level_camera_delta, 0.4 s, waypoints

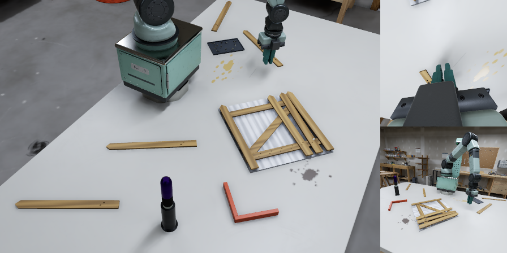R 316 886 1225, 0 100 1, -97 0 -24, 9. Camera 958, 0 72 69, 100 0 0

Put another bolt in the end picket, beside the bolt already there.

R424508645499503500501
